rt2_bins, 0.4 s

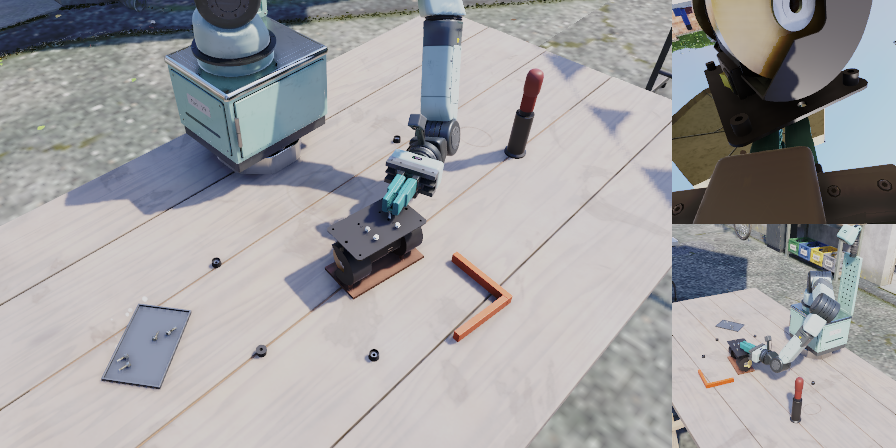R 424 -36 131, 31 -95 3, 95 31 0, 8. Camera 879 -612 814, -51 49 -71, 70 71 -1

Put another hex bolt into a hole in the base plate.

0 128 126 128 128 128 128 255
